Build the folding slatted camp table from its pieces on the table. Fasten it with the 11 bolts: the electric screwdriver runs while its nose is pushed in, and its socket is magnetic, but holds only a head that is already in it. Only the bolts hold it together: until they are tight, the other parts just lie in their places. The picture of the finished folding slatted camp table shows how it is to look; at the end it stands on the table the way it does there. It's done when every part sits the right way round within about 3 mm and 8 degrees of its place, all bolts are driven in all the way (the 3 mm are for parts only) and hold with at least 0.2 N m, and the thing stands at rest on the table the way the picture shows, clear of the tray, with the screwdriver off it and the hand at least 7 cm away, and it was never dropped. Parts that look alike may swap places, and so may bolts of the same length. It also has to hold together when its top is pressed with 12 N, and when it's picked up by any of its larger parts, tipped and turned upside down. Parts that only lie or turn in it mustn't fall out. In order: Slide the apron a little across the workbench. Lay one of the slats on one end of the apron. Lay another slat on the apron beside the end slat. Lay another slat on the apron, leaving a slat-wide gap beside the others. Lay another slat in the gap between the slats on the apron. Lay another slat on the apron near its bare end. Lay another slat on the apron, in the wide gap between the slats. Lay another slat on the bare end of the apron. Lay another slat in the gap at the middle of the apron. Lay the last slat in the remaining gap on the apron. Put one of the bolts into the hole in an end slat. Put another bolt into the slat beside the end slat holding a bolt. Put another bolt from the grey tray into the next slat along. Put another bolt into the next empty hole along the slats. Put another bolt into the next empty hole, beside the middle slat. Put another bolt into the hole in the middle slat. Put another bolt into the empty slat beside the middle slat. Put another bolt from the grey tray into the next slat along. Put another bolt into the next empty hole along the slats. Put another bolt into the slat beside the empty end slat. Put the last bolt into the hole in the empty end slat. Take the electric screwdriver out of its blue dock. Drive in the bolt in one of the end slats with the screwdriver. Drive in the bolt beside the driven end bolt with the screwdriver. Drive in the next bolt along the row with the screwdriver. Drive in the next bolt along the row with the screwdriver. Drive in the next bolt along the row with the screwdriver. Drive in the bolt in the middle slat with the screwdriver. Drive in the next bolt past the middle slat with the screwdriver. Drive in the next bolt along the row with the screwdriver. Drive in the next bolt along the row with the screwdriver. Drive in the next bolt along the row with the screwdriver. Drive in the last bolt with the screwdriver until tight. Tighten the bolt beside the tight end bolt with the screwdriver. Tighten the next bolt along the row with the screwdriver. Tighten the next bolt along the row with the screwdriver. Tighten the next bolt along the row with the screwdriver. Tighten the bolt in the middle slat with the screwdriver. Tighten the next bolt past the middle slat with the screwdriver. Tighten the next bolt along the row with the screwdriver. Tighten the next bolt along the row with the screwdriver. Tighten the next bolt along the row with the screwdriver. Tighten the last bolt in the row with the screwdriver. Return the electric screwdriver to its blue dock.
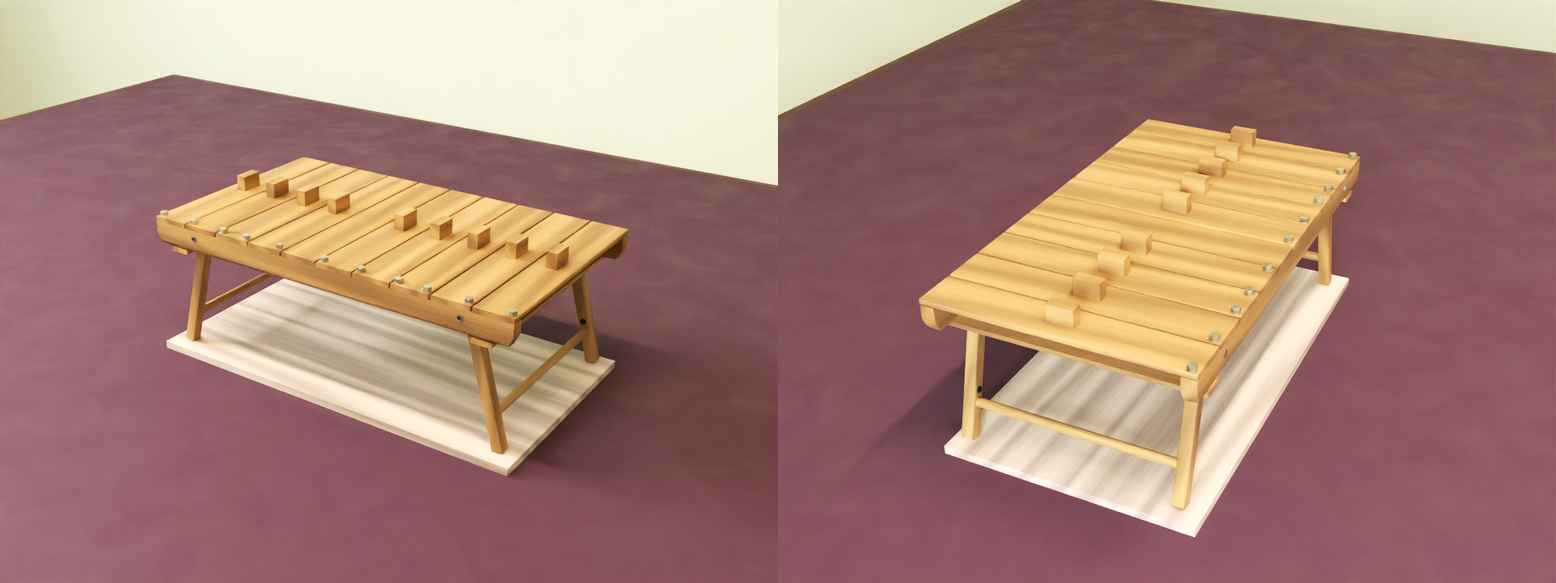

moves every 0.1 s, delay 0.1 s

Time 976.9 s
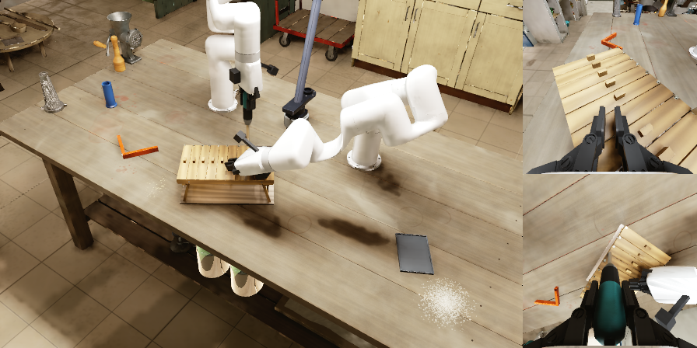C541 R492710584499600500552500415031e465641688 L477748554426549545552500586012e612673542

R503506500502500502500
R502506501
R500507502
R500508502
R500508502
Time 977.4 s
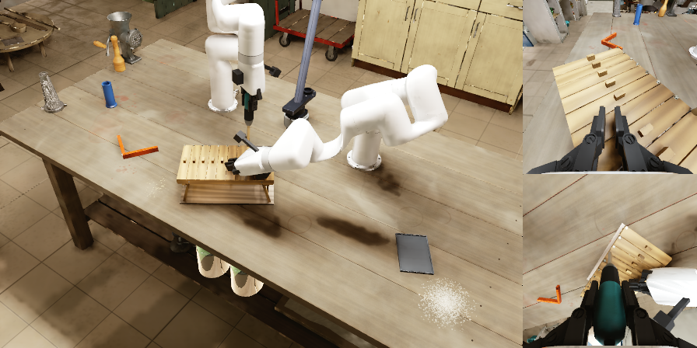C541 R492711584496600501552502415031e465641686 L477748554426549545552500586012e612673542

R500508503
R499509503
R499509503
hold
hold
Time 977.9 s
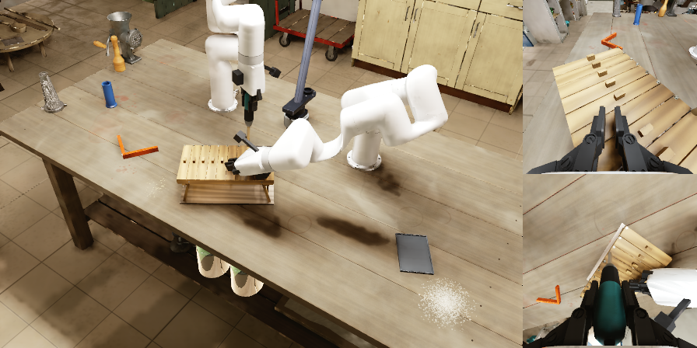C541 R492711584497600500552502415031e465641687 L477748554426549545552500586012e612673542

hold
hold
hold
hold
hold
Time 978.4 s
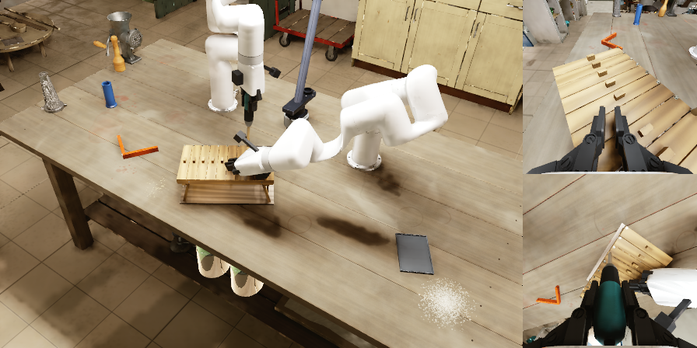C541 R492711584497600500552502415031e465641687 L477748554426549545552500586012e612673542

hold
hold
hold
hold
hold
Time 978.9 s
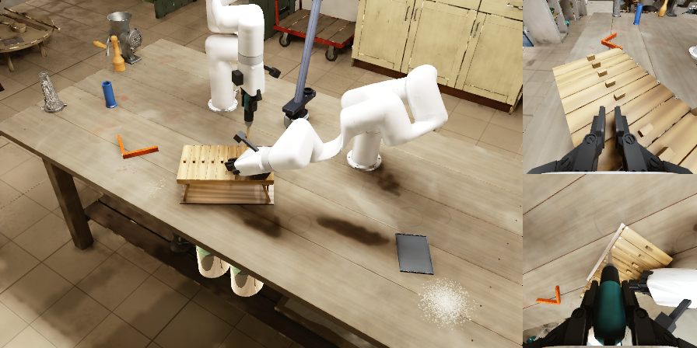C541 R492712584497600500553502415031e465641687 L477748554426549545552500586012e612673542

hold
hold
hold
hold
hold
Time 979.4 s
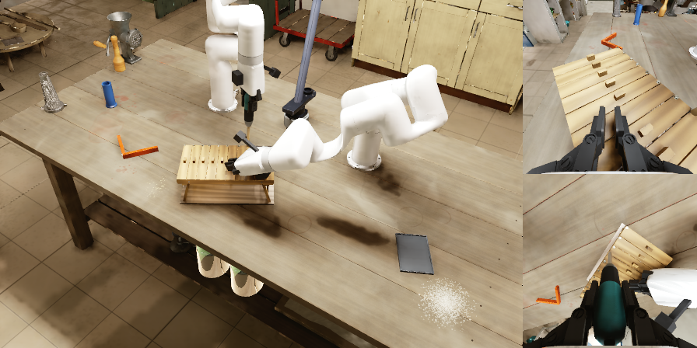C541 R492712584497600500552502415031e465641687 L477748554426549545552500586012e612673542

hold
hold
hold
hold
R500509502
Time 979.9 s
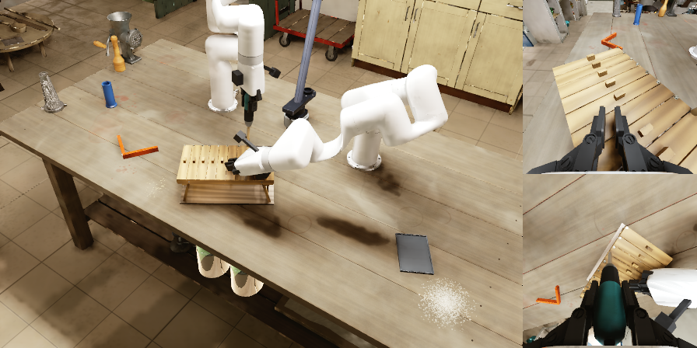C541 R492712584497600500552502415031e465641687 L477748554426549545552500586012e612673542

hold
hold
hold
hold
hold
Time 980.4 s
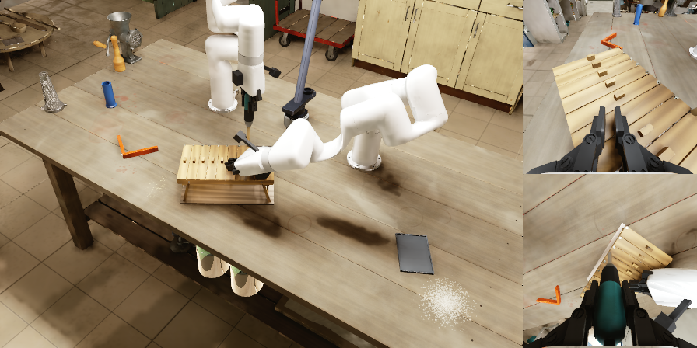C541 R492712584496600500552502415031e465641687 L477748554426549545552500586012e612673542

hold
hold
hold
hold
hold
